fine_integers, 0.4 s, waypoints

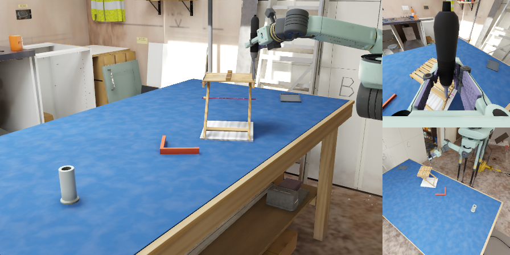R 726 -265 336, 81 -47 -35, -50 -87 0, 28. Base. Camera 27 1085 529, 56 -77 -32, -81 -58 -1
72609,-26547,33625,22855,-6022,15834,2816,0,0,0

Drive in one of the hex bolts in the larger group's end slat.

72591,-26530,33022,22877,-6023,15810,66,-2,-11,0
